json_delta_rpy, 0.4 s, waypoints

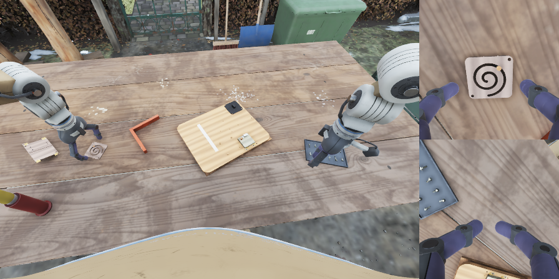R 338 -325 116, 0 0 -100, -77 64 0, 14, tips 0 -16 146, 0 15 147. L 428 441 36, 3 4 -100, 97 -25 2, 73, tips 0 45 146, 0 -45 147. Base. Head 0 57. Camera 91 1 608, 54 0 -84, 0 -100 0

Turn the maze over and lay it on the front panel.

{"right": {"position": {"x": 0.1, "y": -0.1, "z": 0.3}, "index": {"index_x": 0.0, "index_y": -0.5, "index_z": 0.1}}, "left": {"position": {"x": 1.0, "y": 1.6, "z": -19.6}, "rotation": {"roll": 0.4, "pitch": -0.3, "yaw": 0.1}, "thumb": {"thumb_x": 0.0, "thumb_y": 0.1, "thumb_z": 0.5}, "index": {"index_x": 0.0, "index_y": -0.4, "index_z": 0.0}}, "base": {"forward": 0.0, "left": 0.1, "turn_left": 0.0}}
